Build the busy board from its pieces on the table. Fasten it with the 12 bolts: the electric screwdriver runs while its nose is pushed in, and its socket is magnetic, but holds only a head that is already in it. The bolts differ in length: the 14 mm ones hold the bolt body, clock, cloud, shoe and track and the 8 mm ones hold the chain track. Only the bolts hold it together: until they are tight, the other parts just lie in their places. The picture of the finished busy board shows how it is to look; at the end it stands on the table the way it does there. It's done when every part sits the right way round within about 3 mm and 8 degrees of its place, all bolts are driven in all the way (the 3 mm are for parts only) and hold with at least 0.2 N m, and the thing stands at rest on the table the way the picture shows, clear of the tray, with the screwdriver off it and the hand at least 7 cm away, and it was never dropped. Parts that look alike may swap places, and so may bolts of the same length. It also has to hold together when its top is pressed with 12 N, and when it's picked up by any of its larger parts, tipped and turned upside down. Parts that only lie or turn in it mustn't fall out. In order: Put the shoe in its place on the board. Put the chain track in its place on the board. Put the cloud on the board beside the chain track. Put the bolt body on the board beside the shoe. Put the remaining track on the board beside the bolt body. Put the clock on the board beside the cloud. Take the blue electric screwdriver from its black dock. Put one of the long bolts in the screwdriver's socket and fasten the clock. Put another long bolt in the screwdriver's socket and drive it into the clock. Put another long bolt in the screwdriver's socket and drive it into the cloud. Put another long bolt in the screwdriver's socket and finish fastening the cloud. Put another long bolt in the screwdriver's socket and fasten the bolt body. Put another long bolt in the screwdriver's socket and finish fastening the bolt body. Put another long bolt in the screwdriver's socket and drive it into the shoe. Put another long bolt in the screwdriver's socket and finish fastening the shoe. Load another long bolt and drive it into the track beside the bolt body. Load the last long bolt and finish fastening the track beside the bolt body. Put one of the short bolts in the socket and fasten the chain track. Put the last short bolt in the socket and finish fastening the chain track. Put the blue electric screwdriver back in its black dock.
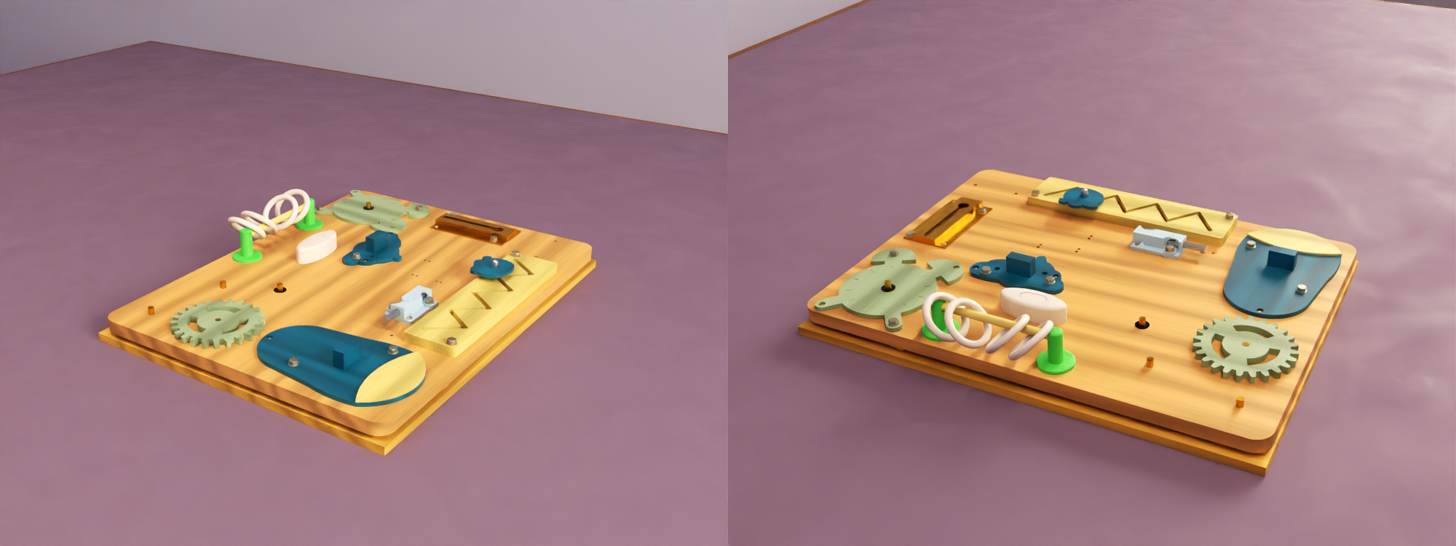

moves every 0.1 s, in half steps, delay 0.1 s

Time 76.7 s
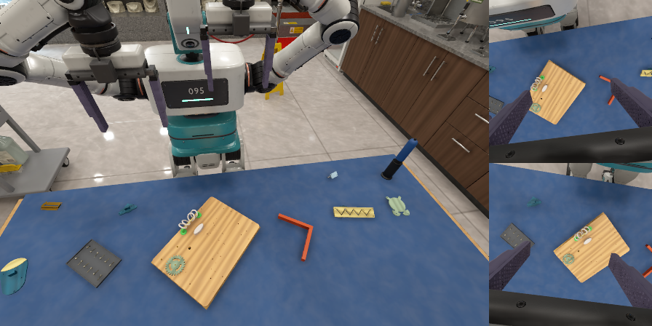C547 R433587358500600499599500515128e367554369 L494574384500600500599500515128e556542408

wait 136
R500500500500500500495
R489510495500504500500e486500507
R472524489500508500483e468502517
R450538477500514500500e447504530
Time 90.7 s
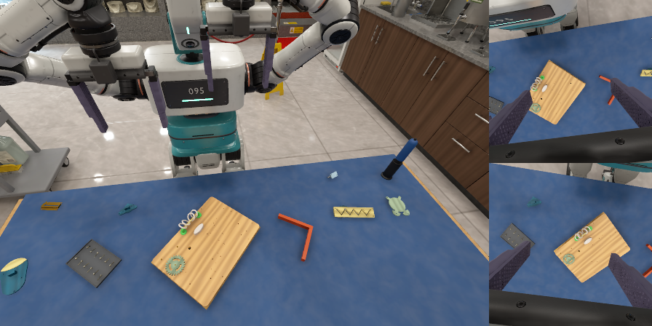C547 R431589357500600499599500513114e364554371 L494574384500600500599500515128e556542408

R434552469500518500488e433508540
R426560467500520500500e431522537
R423562467500522500489
R422562466500522500500
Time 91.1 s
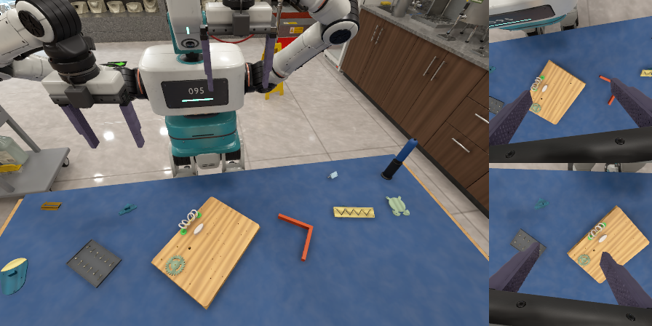C547 R417601351500600499600500499090e349559378 L494573384500600500599500515128e556542408

R423562465500522500488
R425560466499522502500
R425560468499522502488e458540528
R423560467499522502500
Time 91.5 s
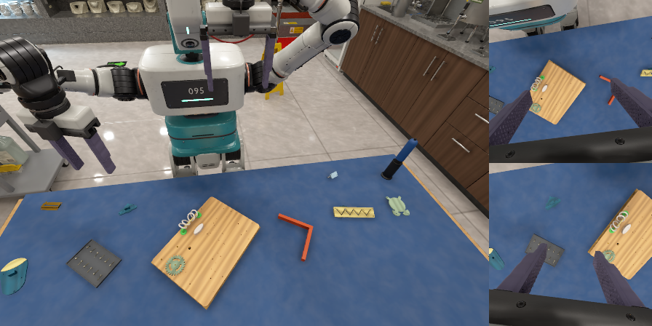C547 R400614343500600499598499482066e338571383 L494574384500600500599500515128e556542408

R423558465500522500490
R423560465500522500500
R425560466499522502493
R425560466499522502500
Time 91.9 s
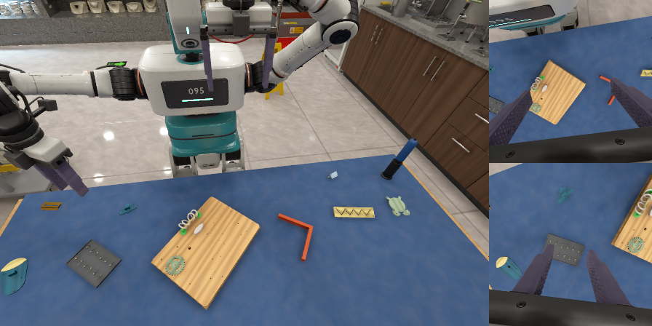C547 R383628336501600500594499465047e331580388 L494574384500600500599500515128e556542408

R423560465499522502495
R423560465499522502500
R426560464499522502500
R426560464499522502500e493512510
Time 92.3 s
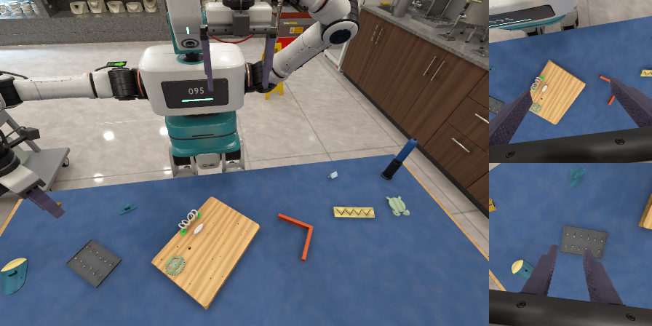C547 R366641328500600500587500450042e328586392 L494574384500600500599500515128e556542408

R425560466500522500492
R425558466497522501500
R423560467497522501500
R425560466499522502500
